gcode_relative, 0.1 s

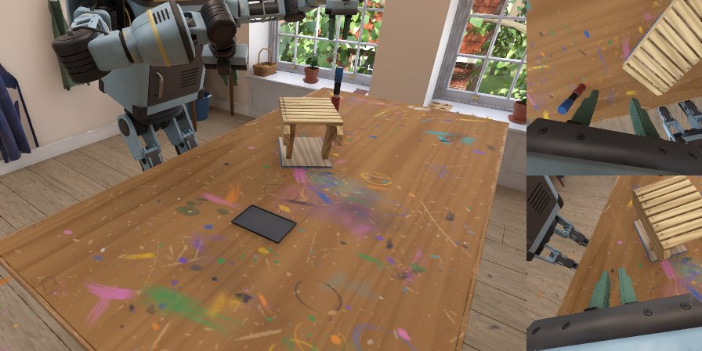R 446 -130 317, -31 54 -78, 87 50 0, 15. L 521 400 389, 0 -1 -100, -49 -87 1, 52. Base. Camera 1076 -859 563, -50 71 -50, 81 58 2

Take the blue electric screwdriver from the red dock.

G4 P0
